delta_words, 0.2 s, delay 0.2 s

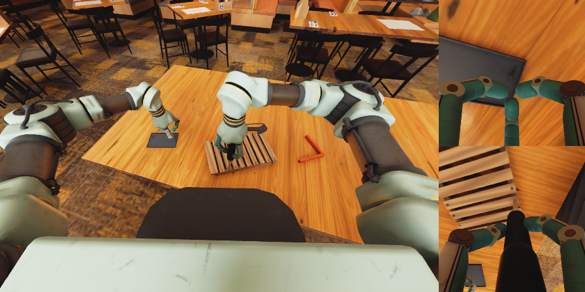R 39 438 301, -1 100 2, -52 1 -86, 21, tips 0 -14 146, 25 11 146, -11 9 145. L -240 560 489, 9 99 10, 67 -14 73, 12, tips 0 14 132, 12 -7 132, -12 -7 133. Base. Camera 607, 0 81 59, 100 0 0

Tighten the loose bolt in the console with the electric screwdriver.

R right 1 down 24 near 2 tipaway 0 close 15t500519489i471486485m521485485 L down 1 away 1 tipaway 0 close 1t500500501i501500500m500500500 B500500500
